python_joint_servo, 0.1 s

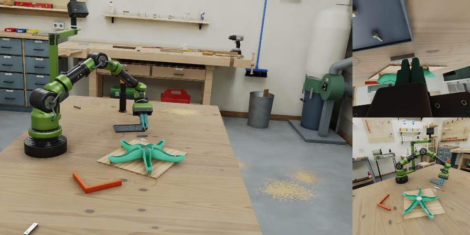R joints -54 58 -5 69 -62 98 -75, 386 277 38, 21 -67 -71, 95 31 0, 6. Camera 527 -1404 626, 1 95 -30, 100 2 7
arm.servo_j([-0.946, 1.013, -0.091, 1.204, -1.086, 1.716, -1.301])
arm.gripper.move(0.006)

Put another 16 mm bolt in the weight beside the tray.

arm.servo_j([-0.945, 1.021, -0.091, 1.200, -1.084, 1.711, -1.297])
arm.gripper.move(0.000)
